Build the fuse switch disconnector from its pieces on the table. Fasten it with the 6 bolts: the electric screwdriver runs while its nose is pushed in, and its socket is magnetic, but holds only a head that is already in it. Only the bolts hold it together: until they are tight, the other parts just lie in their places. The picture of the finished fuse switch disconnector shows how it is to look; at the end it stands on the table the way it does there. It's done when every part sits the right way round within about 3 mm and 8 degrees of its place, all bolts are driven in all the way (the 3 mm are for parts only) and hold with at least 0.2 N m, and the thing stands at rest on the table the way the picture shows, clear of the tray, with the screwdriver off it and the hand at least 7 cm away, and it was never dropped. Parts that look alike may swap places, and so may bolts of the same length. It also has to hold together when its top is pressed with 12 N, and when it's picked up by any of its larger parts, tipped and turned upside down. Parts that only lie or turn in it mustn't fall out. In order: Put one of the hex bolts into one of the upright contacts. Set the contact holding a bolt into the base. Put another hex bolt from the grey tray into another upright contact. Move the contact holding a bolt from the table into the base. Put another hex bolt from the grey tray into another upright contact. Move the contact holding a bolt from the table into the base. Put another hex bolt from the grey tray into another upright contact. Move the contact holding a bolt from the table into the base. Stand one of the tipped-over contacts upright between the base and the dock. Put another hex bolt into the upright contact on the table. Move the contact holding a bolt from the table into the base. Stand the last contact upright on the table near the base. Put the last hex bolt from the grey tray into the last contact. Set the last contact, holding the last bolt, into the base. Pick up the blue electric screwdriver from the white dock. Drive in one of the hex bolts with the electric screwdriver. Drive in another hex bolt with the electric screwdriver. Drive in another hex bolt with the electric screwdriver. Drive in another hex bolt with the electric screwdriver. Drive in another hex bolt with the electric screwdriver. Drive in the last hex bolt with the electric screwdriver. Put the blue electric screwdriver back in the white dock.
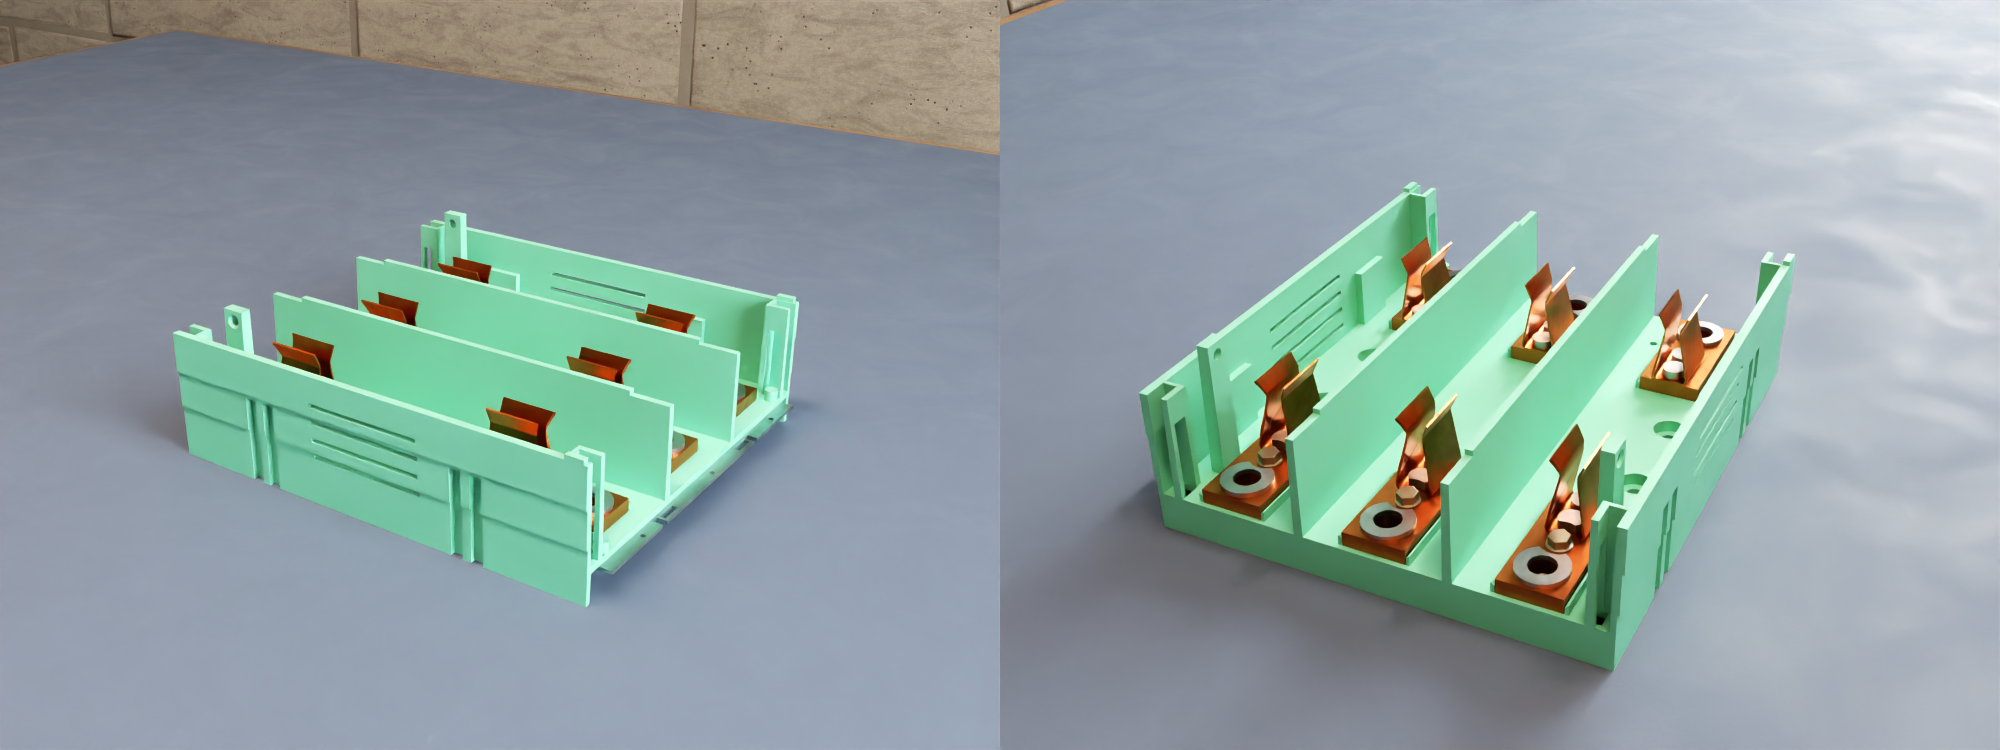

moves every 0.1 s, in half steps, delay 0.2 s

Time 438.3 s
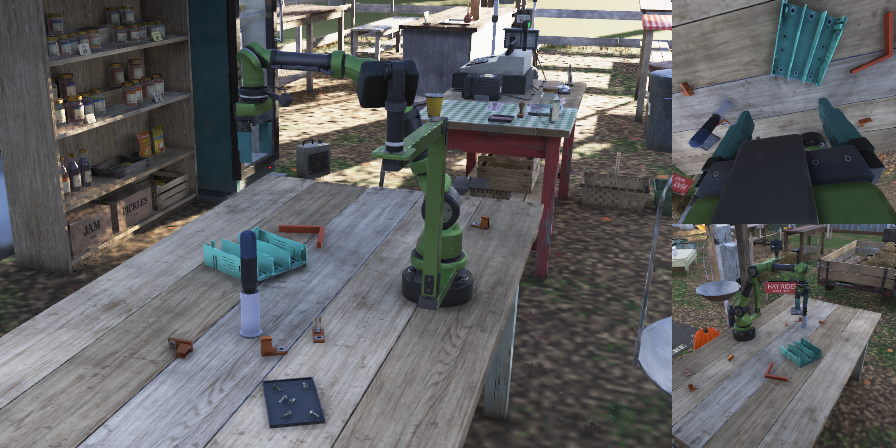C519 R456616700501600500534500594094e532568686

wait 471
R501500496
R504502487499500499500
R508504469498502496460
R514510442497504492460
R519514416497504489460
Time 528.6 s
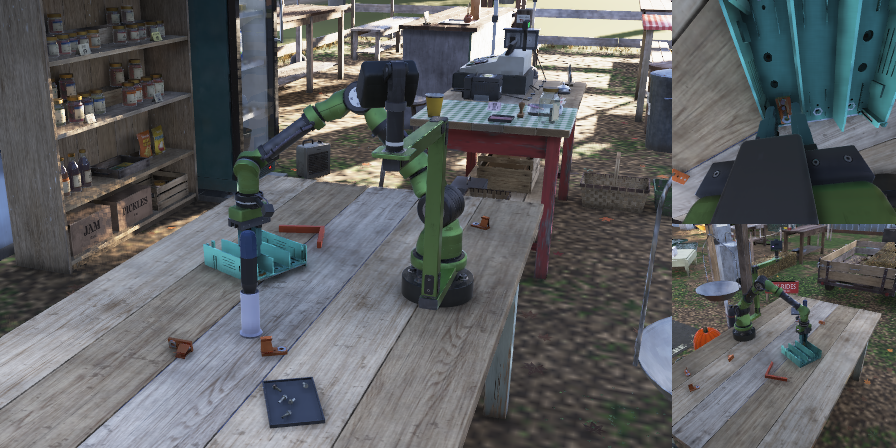C519 R450678703499600500569501573022e517581705

R485444458496462493500
R480454440496454490500
R480464428494448489500
R481472427495446487500
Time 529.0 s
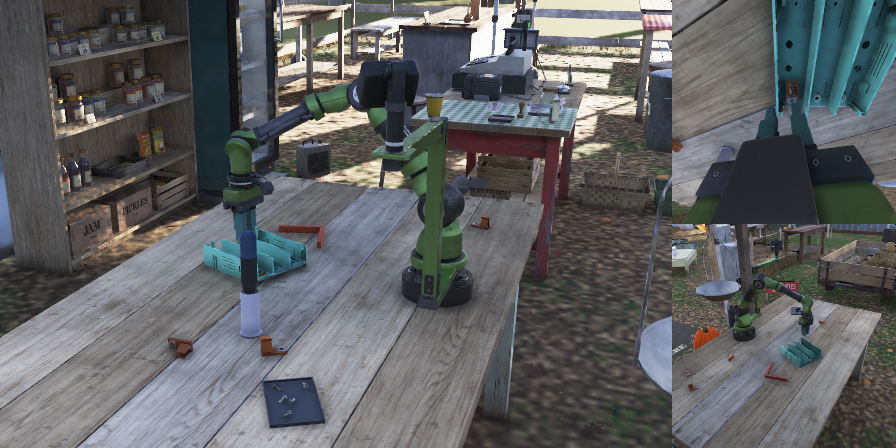C519 R448665697504600497550500587022e519579703

R483478425497446489500
R486480428498446487500
R488482428500446489500
R490486429501446487500
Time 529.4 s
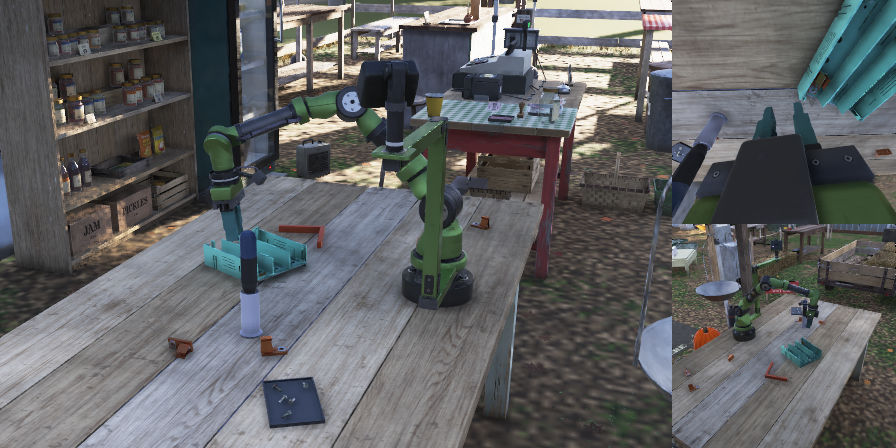C519 R444659681514599498512500599028e512583697

R493488432501446487500
R494490434503446489500
R496492435505444489500
R497494436505444489500
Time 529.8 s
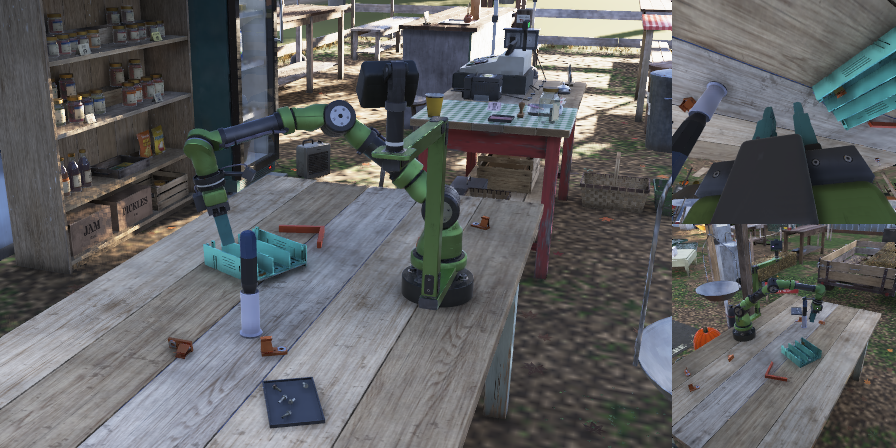C519 R442656666523597506472501596028e504590687

R499496438507446490500
R500498439508446491500
R500498439508446491500
R501498438510446493500
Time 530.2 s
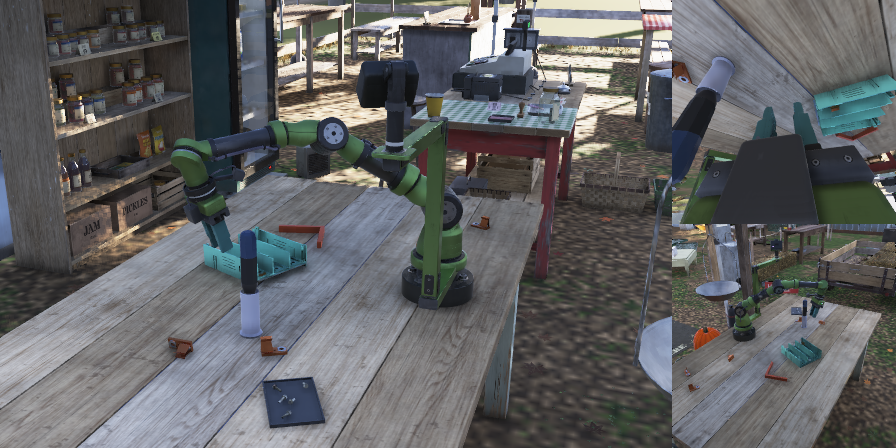C519 R441655652525595520436500577028e499597673

R504500438510444493500
R506500439511444494500
R504502440511446497500
R506502439511446497500
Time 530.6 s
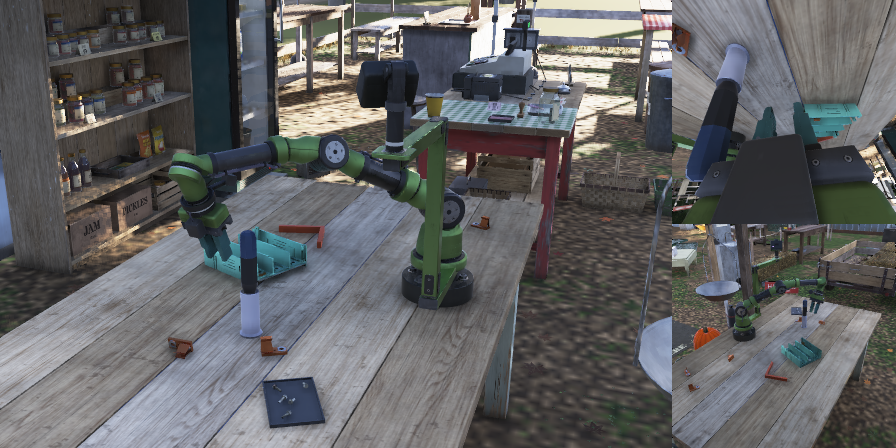C519 R442655639519591536410501544028e498602658

R507502440513446498500
R507502440511446500500
R509502442513446501500e521492475
R511502442513446501500
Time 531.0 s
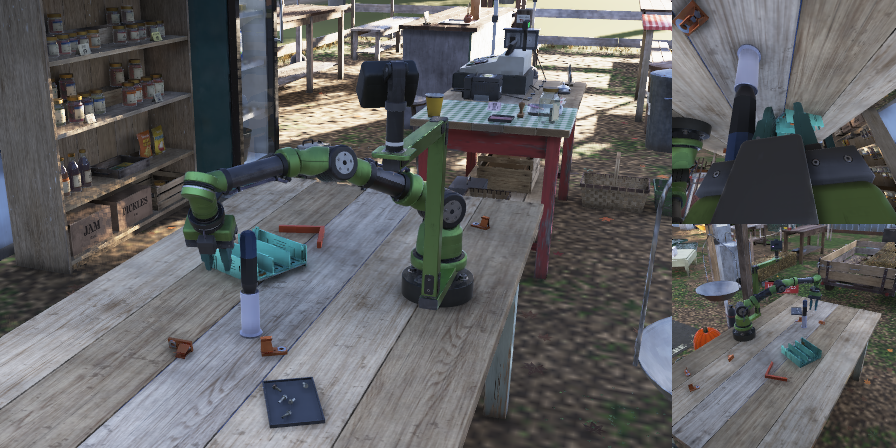C519 R443655626503587549400500505028e502605647

R511504442511444503500
R513506440510444504500
R516504437510446507500
R517504436510446507500
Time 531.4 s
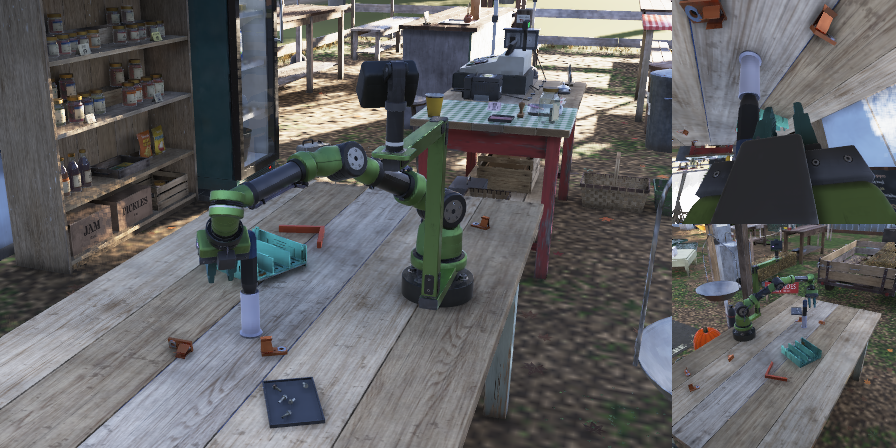C519 R445656614481582553406501465028e507602642

R518502435509446508500
R520504436509446508500
R524506434507446510500e513482504
R525508436507446510500e503486511
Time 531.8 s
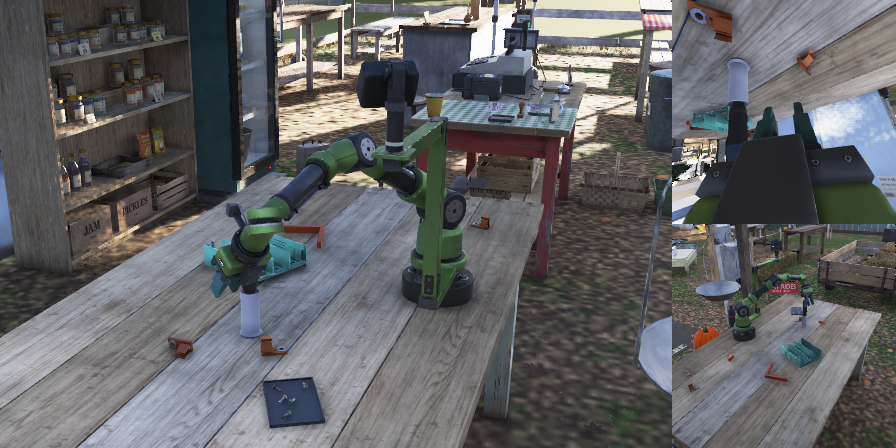C519 R448656602458577548425500434028e512597639

R527510437506446511500
R530512437503446511500
R532512434503446511500
R535514434502446513500e504490507
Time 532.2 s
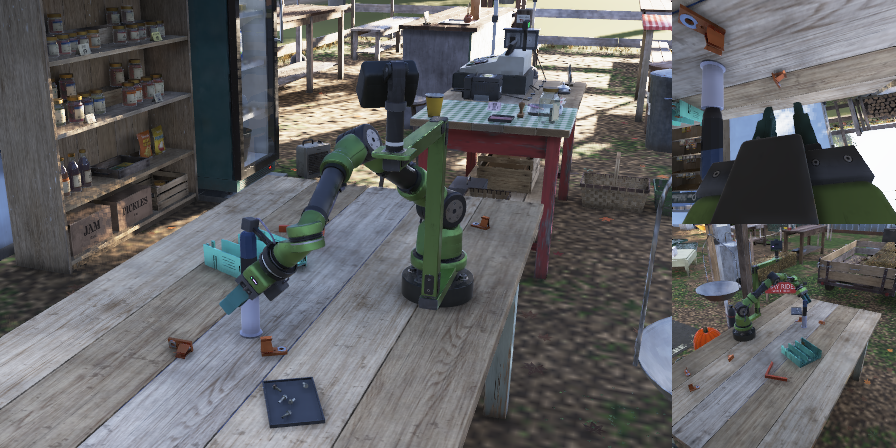C519 R454659586434570528462501408028e515594640

R541516434500446511500
R541518434500446511500
R542520433499446513500
R547524434496446513500
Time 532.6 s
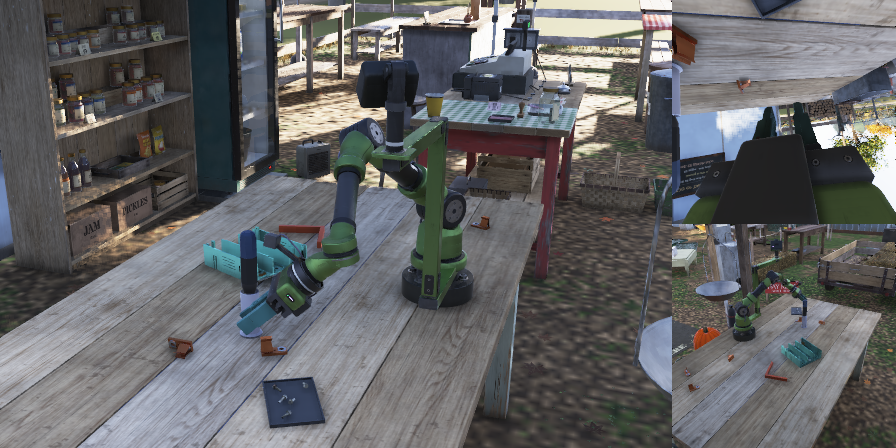C519 R462662571423563499502500400028e516591641

R549528437495446511500e492506503
R551534441496448510500
R550540445495452509500
R544544451495456509500
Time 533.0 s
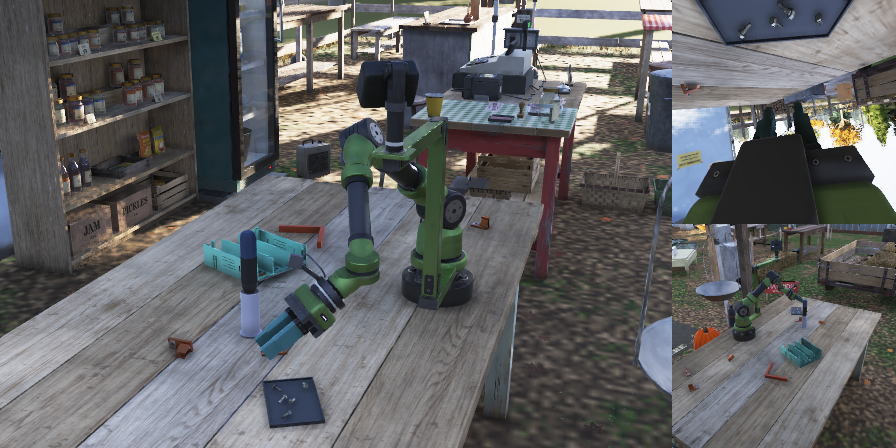C519 R472667557424556466541500409028e516591641

R535550464494462506500e473536496
R522550477496470504500
R511544488496480504500
R504534496497490503500
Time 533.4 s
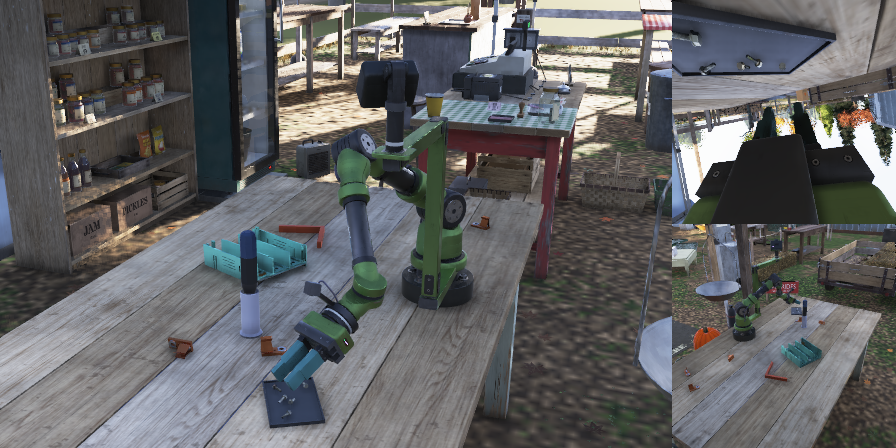C519 R480677548435550443567500425028e512597640

R500522500
R497512500
hold
R500500500
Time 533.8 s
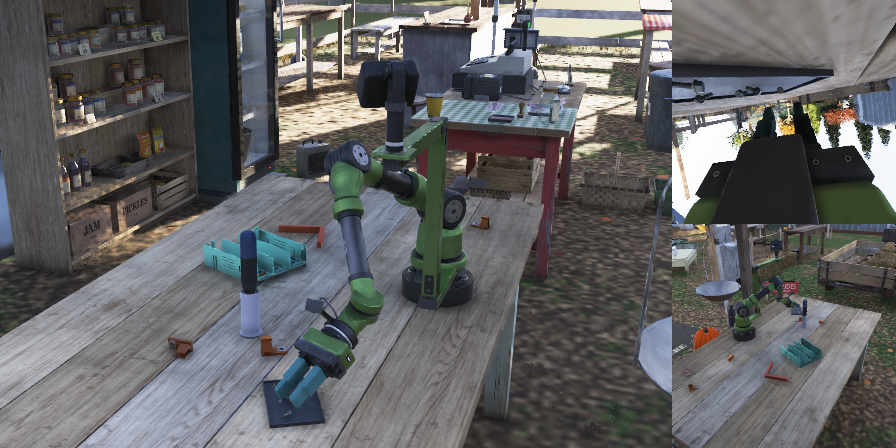C519 R481684546439548438572500430028e509602639

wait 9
R500502500500498500489
R500506500
R500512500
R499518499500502500500
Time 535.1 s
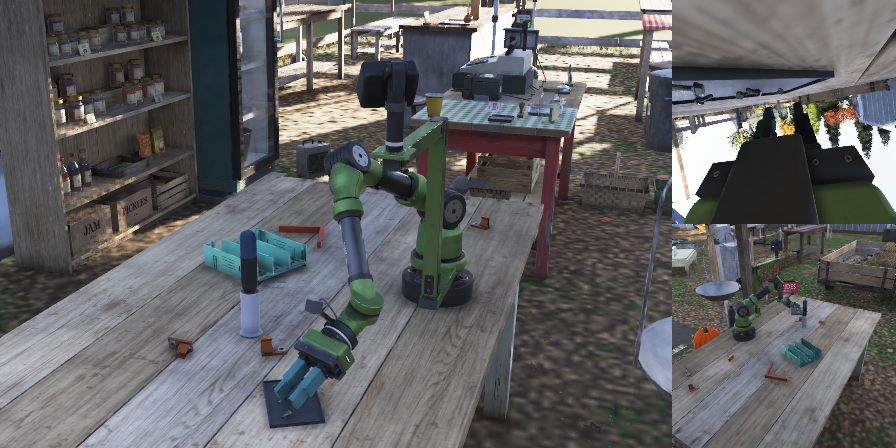C519 R481684546439548437572500430028e509603639

R499520499
R500516500
R500512500
R501508499
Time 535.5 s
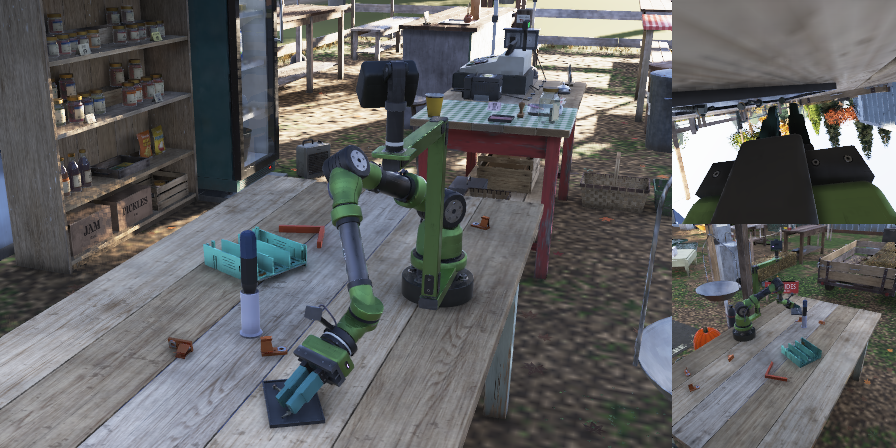C519 R481687546439548438571500430017e508605638

hold
hold
R500500500500500500483
hold
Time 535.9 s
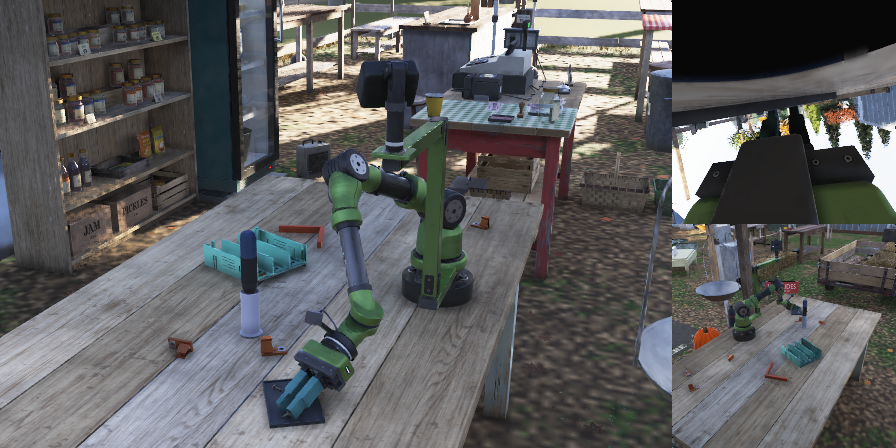C519 R481689546439548438572500430017e508606637

hold
hold
hold
hold
hold
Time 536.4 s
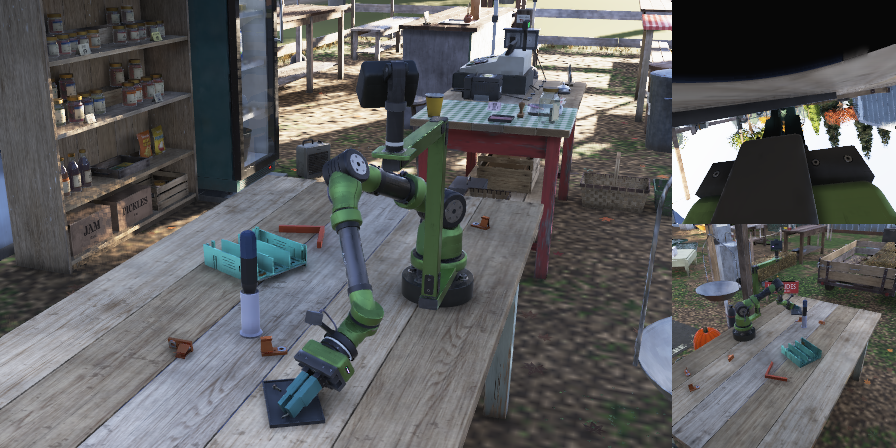C519 R481689546439548437572500430008e508606637

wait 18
R500490500
R500480503
R499470504503506497500
R499466504507514493500
R497468509510524487500e523472497
R496476518512534484500e515484495
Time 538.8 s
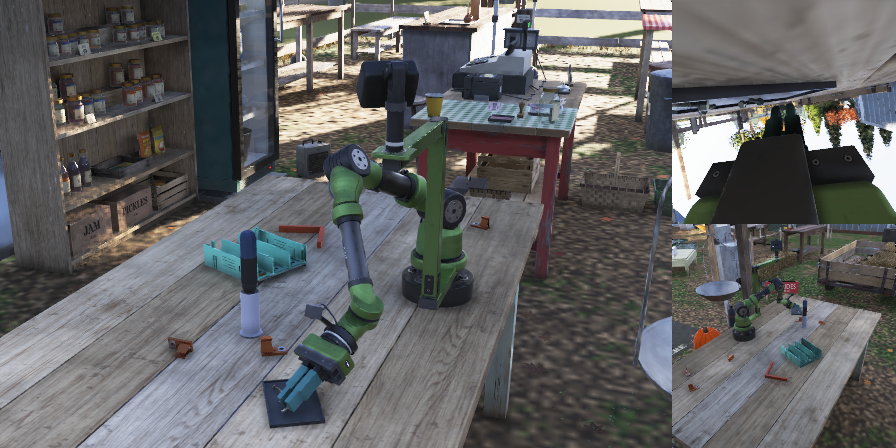C519 R481686547438549439570500429008e509603638

R495482526514540483500e506496497
R496484530514544480500e501504496
R498488534512546476500e496510496
R499490535511548474500
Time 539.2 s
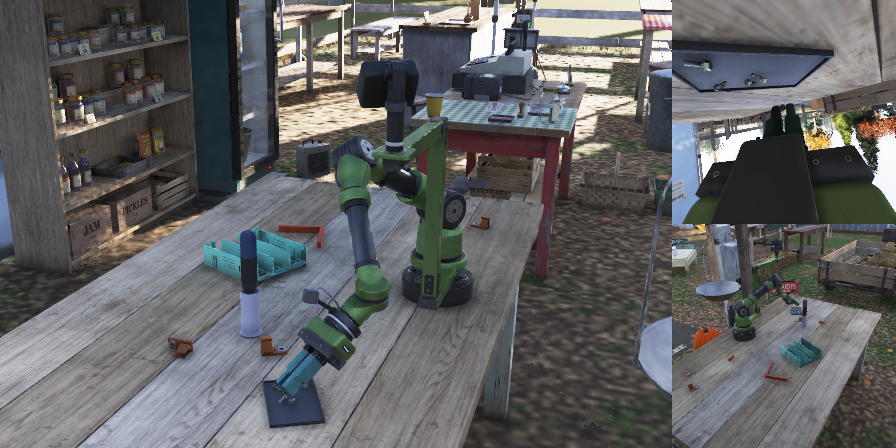C519 R480680550432561459552500415008e512599637

R498492537508550474500
R499490535505550474500
R498492534502550474500e498512493
R501496531499550475500
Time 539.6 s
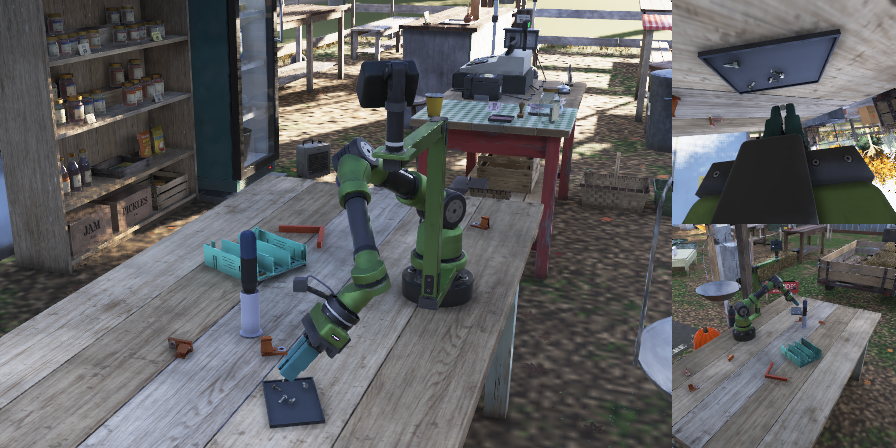C519 R480677558436575488519500402008e513601635

R502496532498550476500
R502496532497550477500
R501496531494550478500
R501496528492552479500
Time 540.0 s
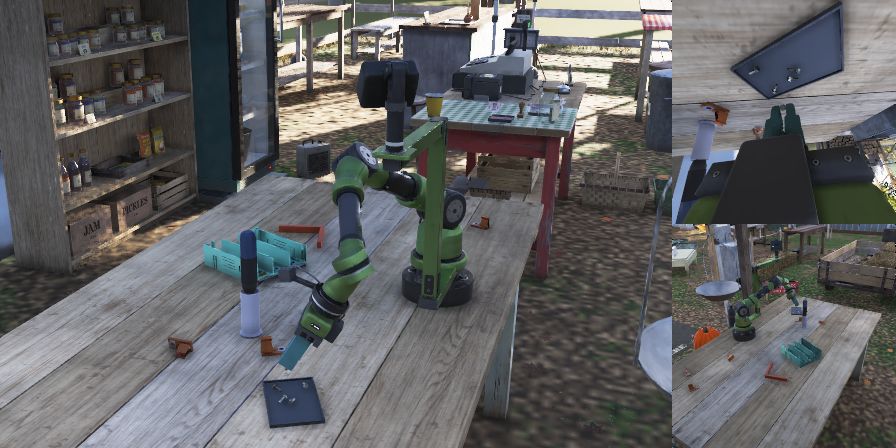C519 R481676565451587509481500402008e513603634

R502496527491552480500
R502498527490550482500e476508522
R502498527485550483500
R501496528486552486500
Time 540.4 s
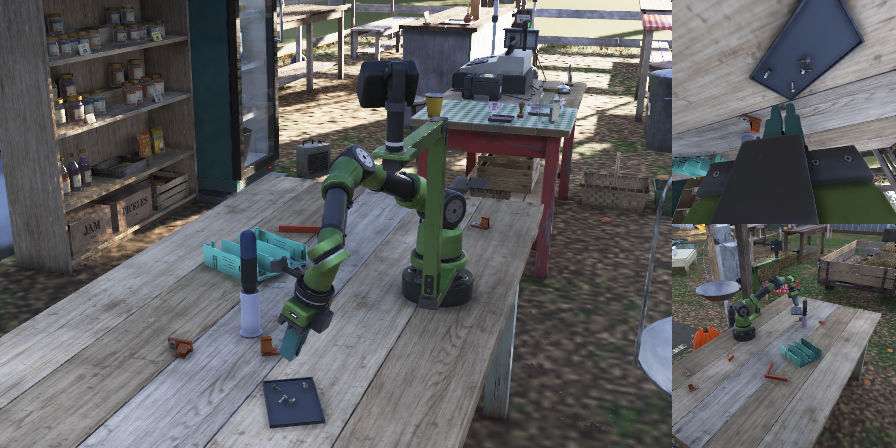C519 R481675571471594519446500416008e511604635

R501496525486552486500
R501496523484552488500
R501498523484552490500
R498498523484552493500
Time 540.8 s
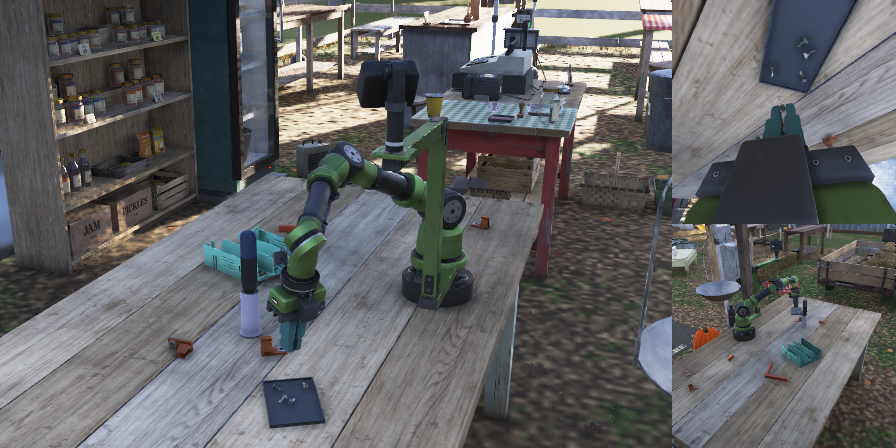C519 R482674577488598516418500443008e505604643

R498498523484554493500
R498496523483554495500
R498498523483554498500
R496498524484554499500
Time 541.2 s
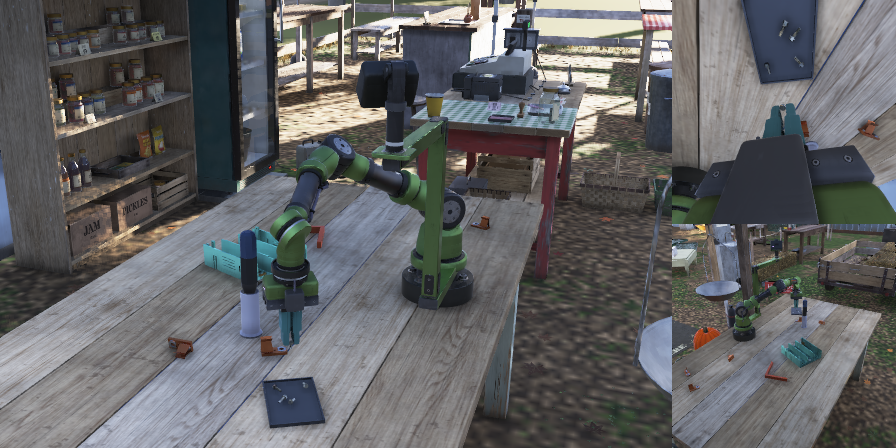C519 R482674582499600507402500479008e501602653

R495500526486554500500
R493500524486554503500
R493500524487554505500e498486548
R494502527487554505500
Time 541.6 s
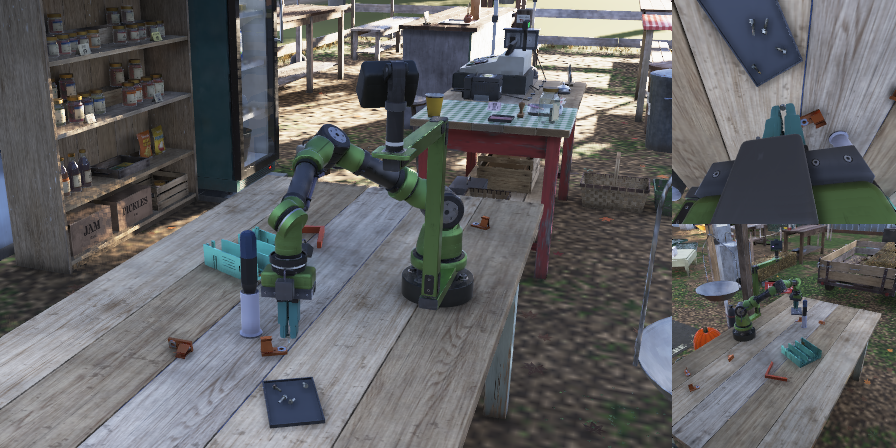C519 R481674587500600495402500519008e499599664

R491502527489554506500
R489500529490554507500
R491502530490556507500e513478529
R492506534492556509500
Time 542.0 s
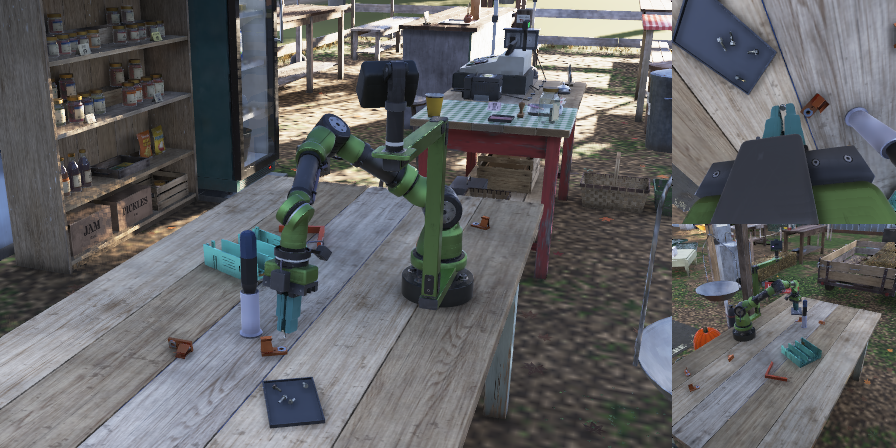C519 R479674593491599487417500556008e499595673

R491508536493554510500
R491508536495554509500
R492512531495550509500e513484504
R492516528497546509500
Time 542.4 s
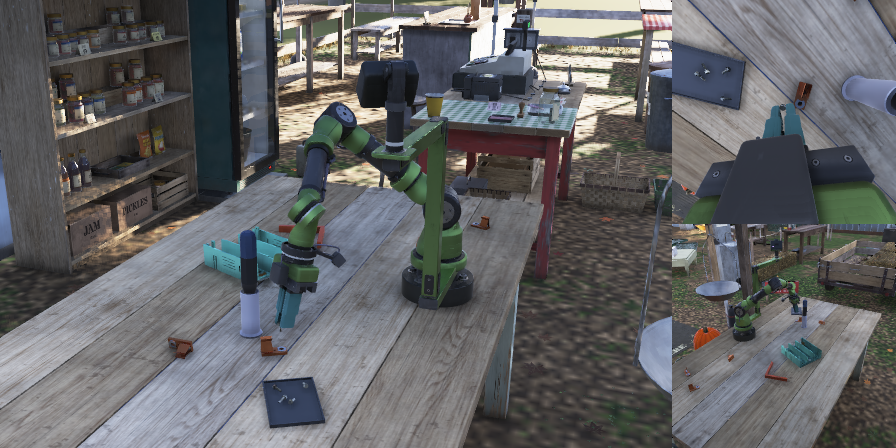C519 R477675600479597487447499585008e503590678

R495522523499534507500
R500524511499520504500
R502522504499510501500
R500516500
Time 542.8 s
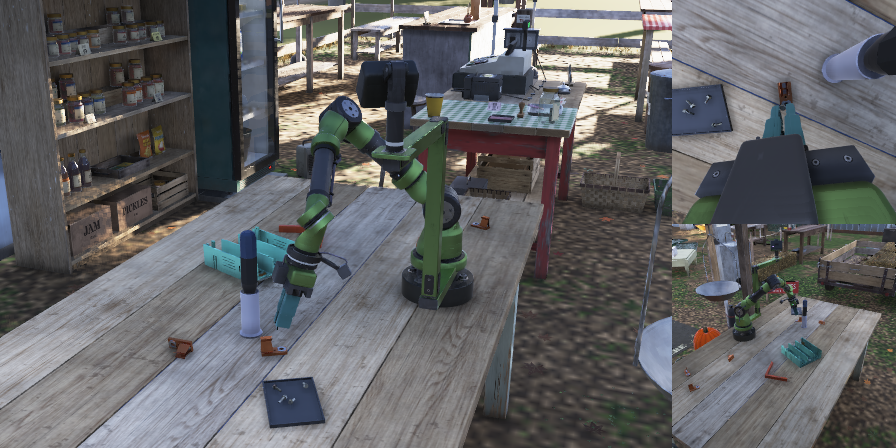C519 R476678606469595493477499597008e505587678

R499508499
hold
R500500500
hold
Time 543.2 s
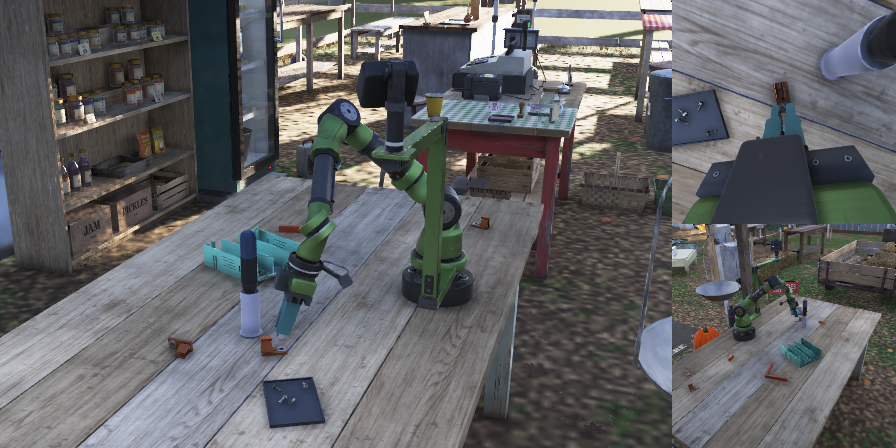C519 R476682606469595494481500598008e505588677

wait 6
R500502500
R499508499
R497516497
R494524497
R493528499
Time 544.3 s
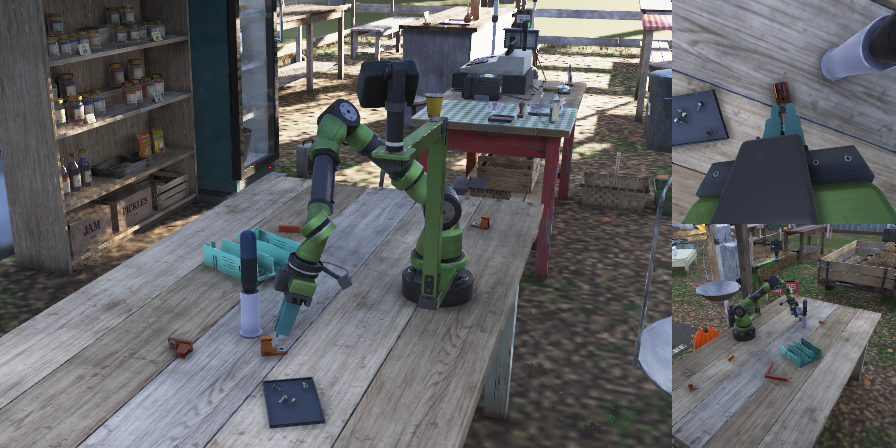C519 R476683606469595494481500598008e504589676

R496524499
R500516500
R501510501
R500508500
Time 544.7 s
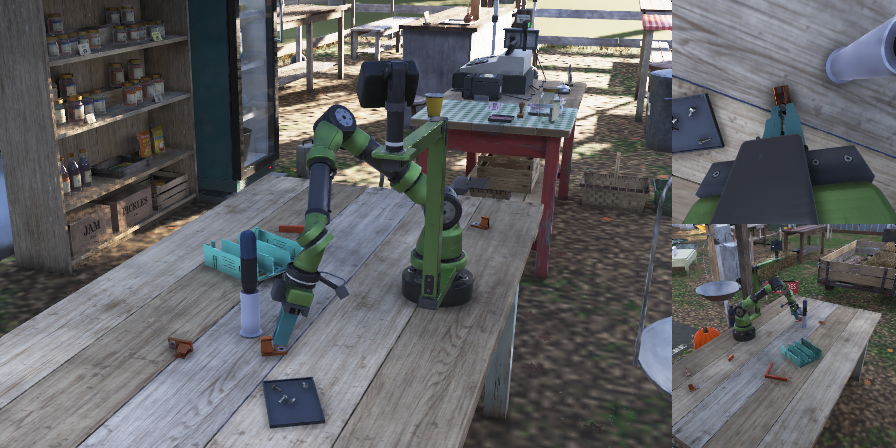C519 R474688606468595494481500598008e502592675

R500506500
R500504500
R500504500
R500504500
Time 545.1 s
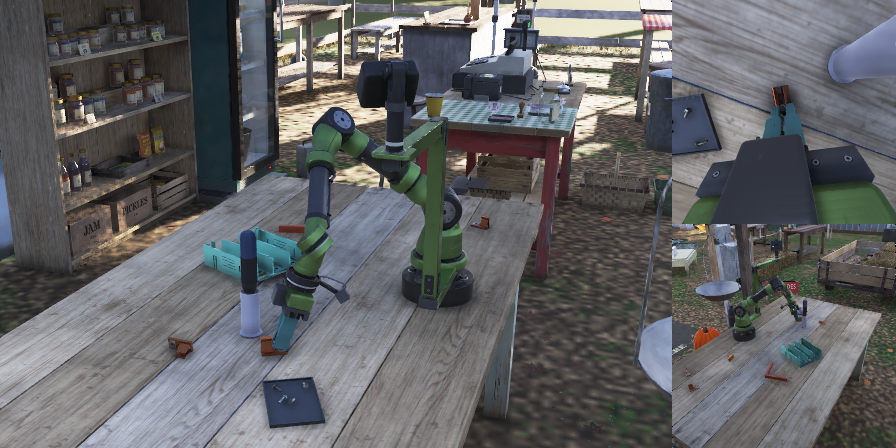C519 R474690606468595494481500598008e502592674

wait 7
R500500500500500500516
hold
hold
hold
hold
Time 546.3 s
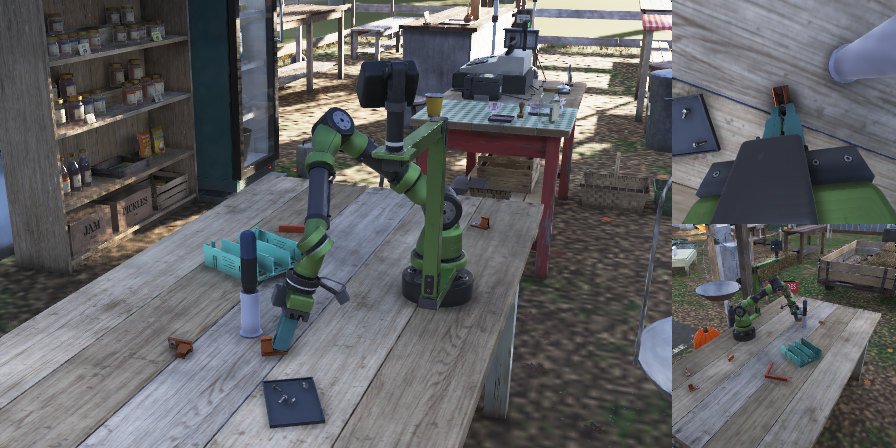C519 R474690606469595494481500598008e501593674

hold
hold
R497500500501500496500
R493500499503500491500
R487498496504500484500
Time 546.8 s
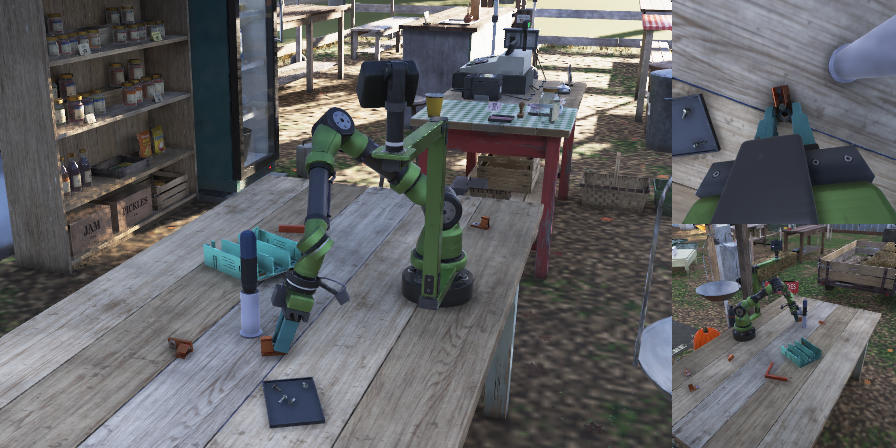C519 R474690606469595494481500598024e501593674

R483498495504500479500
R480498495504500476500
R482498496504500476500
R482498496504500476500
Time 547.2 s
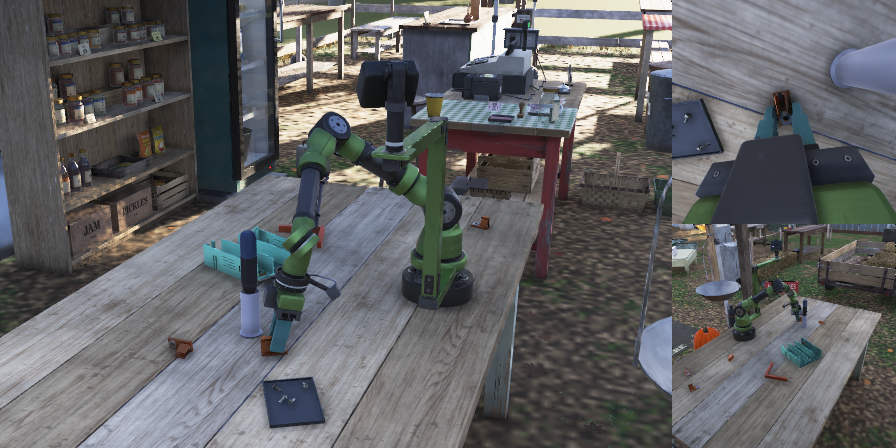C519 R472690605479598497481499598024e499596674

R480498495505500477500
R486502497504500484500
R494504500
R499504501
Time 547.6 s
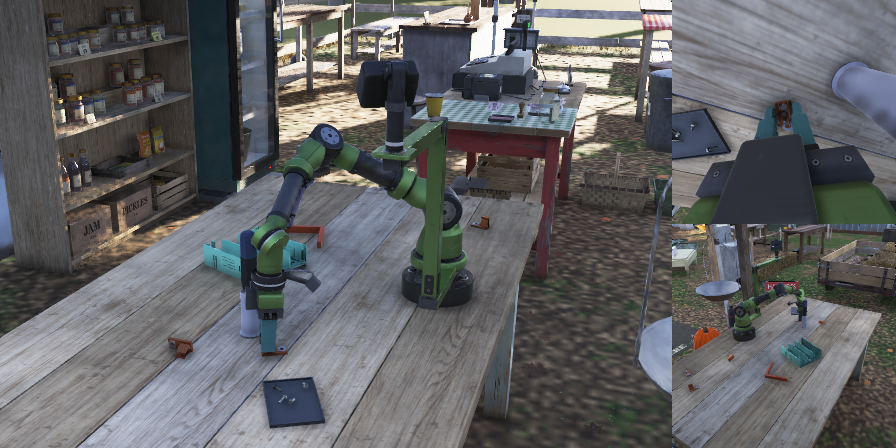C519 R468690604497600500481500598024e495602672

R499502501500500500476
hold
R500500500
hold
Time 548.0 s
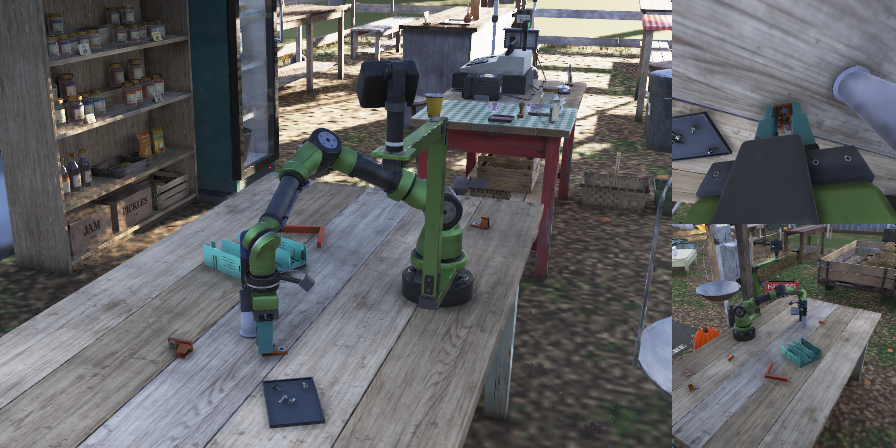C519 R467690604500600500481500598024e495604672

hold
hold
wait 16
R500494500e497502503
R499482501
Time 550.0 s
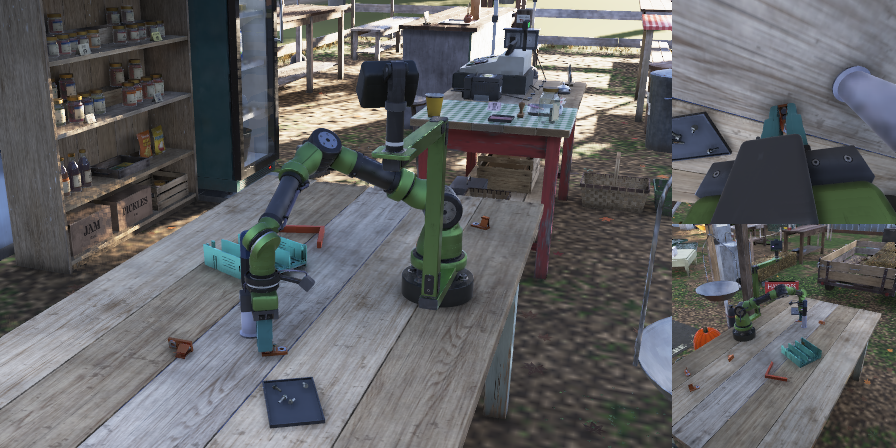C519 R467690604500600500481500598012e495604672

R499460501500502500500
R497438500500504500500
R497418500500506500500
R500406500501510499500e524460504
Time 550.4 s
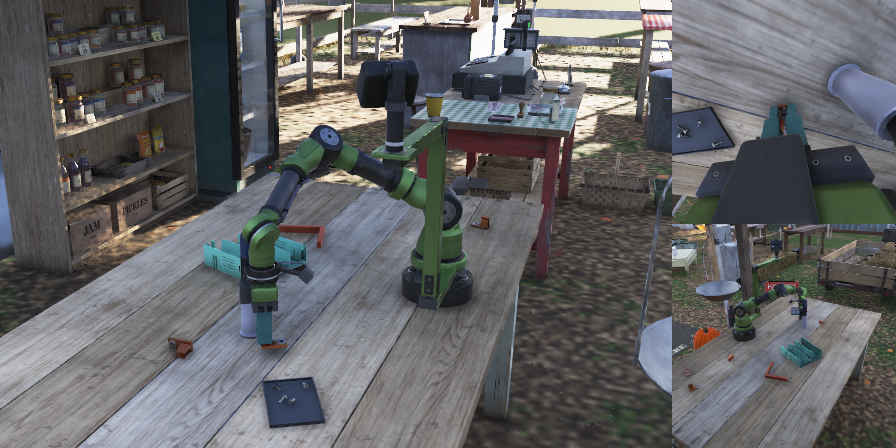C519 R467684605500600500482500598012e495602673

R504398501501512499500
R503394506500514500500
R500394511500514500500
R500396520500514500500e533462509
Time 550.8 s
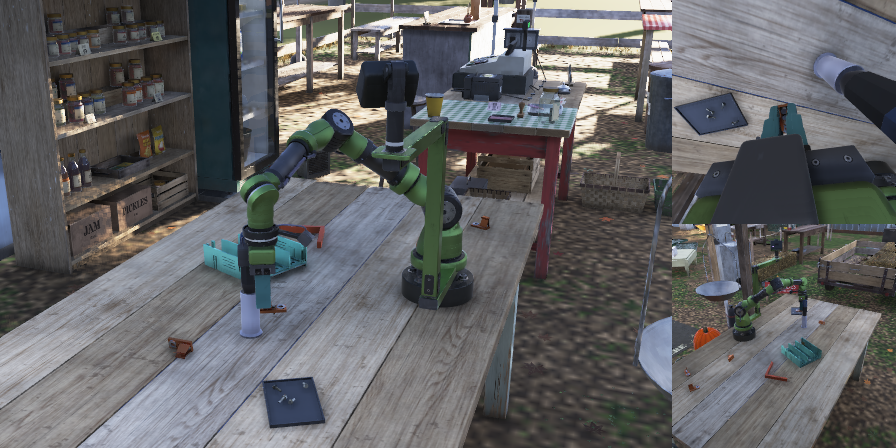C519 R467664605501600500490500599012e501593673

R498402534500514500500
R497412550501516499500
R494424564501516499500
R492434578501516501500
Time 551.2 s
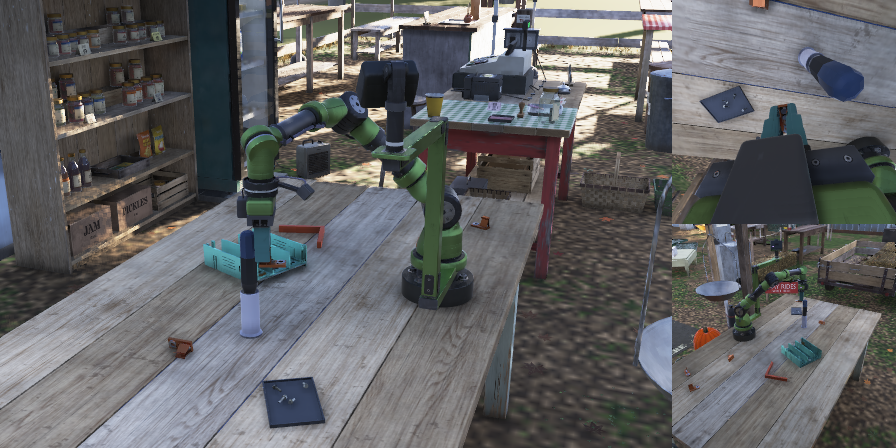C519 R467641611500600500501500600012e509584676

R494444591501516501500e541468550
R495454601501518499500
R495466603501518499500
R494474602500516500500
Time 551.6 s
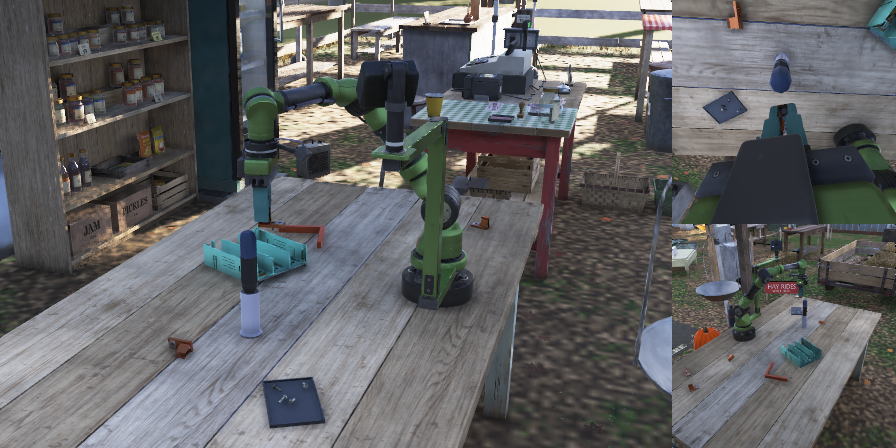C519 R466628628500600500513500599012e518576684

R492480603500516500500e542482540
R490486603501518499500
R490490606501518499500
R490496609501518499500
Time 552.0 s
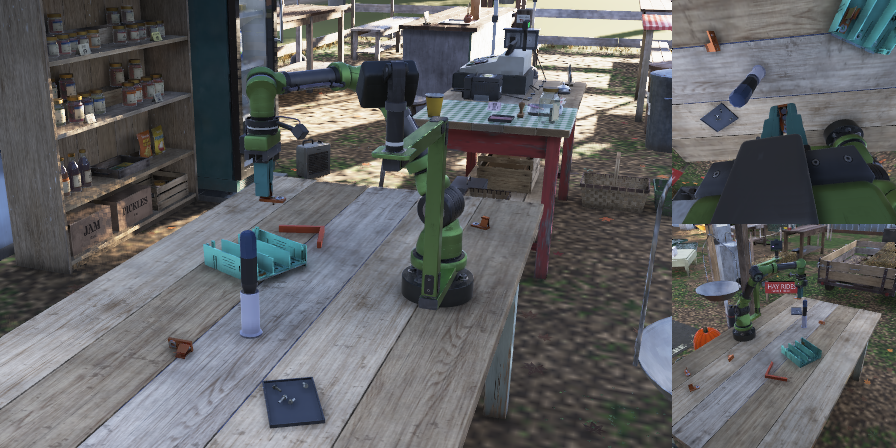C519 R465622650500600499526501597012e528571694

R490500609500518500500e528496532
R492504606500518500500
R492510603500518500500
R492514603503516500500
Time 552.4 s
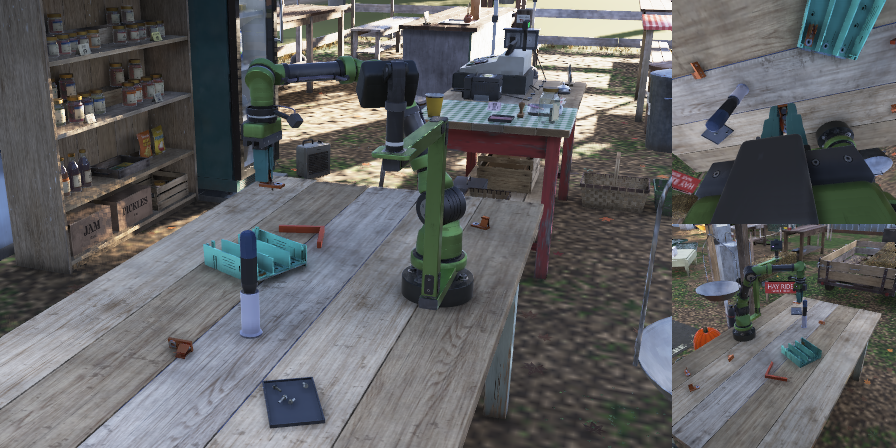C519 R463621674500600499538501592012e535569700

R491524602503516500500e508508532
R491536599500516500500
R494552591500516500500
R495566578500516500500
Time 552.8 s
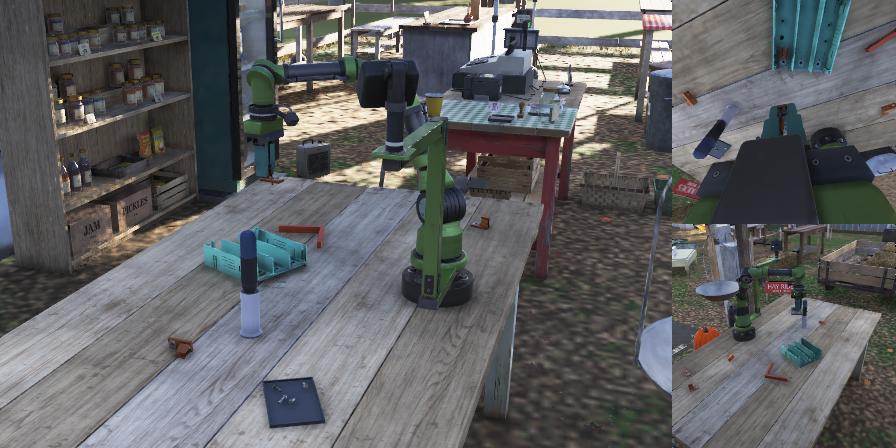C519 R461626696500600500550500587012e538570706

R494580558500516500500
R495590537500516500500e490524537
R498596520500514500500
R500598511500512500500
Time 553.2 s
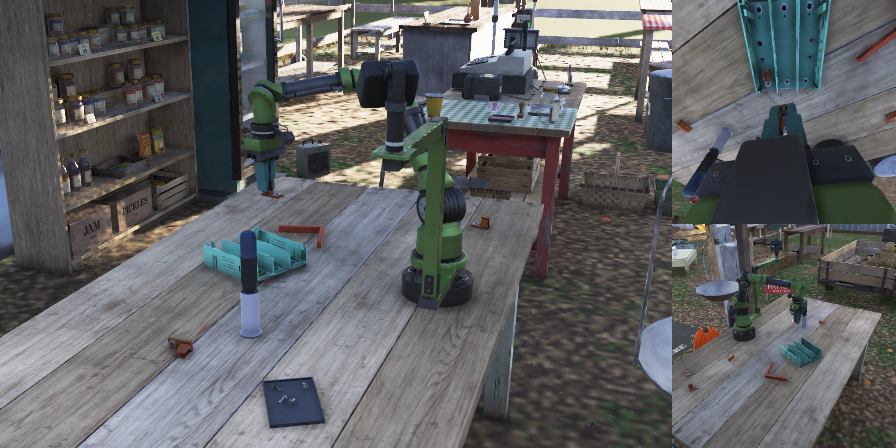C519 R460641711501600499560500580012e538574714

R500592506500510500500
R501580501500508500500e484524526
R500562500501506501500
R500546500501506501500
